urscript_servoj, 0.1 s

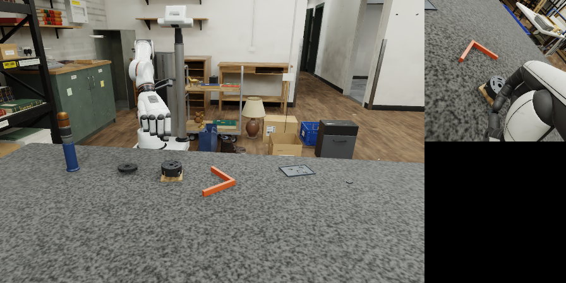R joints -17 -14 118 5 47 -39, 506 202 96, 2 2 -100, 82 57 2, 0, tips 25 50 154, 26 80 156, 9 63 92, -14 60 81, -31 58 74. Torso joints 233. Base. Camera 1481 506 487, -93 -10 -36, -11 99 1
servoj([-0.2972, -0.2466, 2.0635, 0.0854, 0.8190, -0.6869])
rq_move(255)
set_thumb([0.025, 0.050, 0.154])
set_index([0.026, 0.080, 0.156])
set_middle([0.009, 0.063, 0.092])
set_ring([-0.014, 0.060, 0.081])
set_little([-0.031, 0.058, 0.074])
set_torso([0.233])
set_base([0.000, 0.000, 0.0000])

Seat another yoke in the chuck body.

servoj([-0.2980, -0.2461, 2.0631, 0.0843, 0.8183, -0.6854])
rq_move(254)
set_thumb([0.025, 0.053, 0.153])
set_index([0.027, 0.076, 0.155])
set_ring([-0.015, 0.060, 0.081])
set_base([0.012, -0.033, 0.0005])
